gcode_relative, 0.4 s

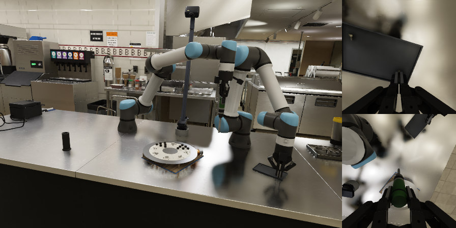R 346 263 351, 1 -1 -100, 98 21 0, 30. L 456 571 28, 3 0 -100, 24 97 0, 2. Camera 1476 231 532, -95 -21 -25, -23 97 5

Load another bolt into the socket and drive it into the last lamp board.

T1 G91 G1 X0.0 Y0.0 Z0.0 A0.0 B0.0 C0.0 S0.0
T2 G91 G1 X-5.5 Y-11.4 Z38.4 A-3.4 B0.6 C4.4 S0.0
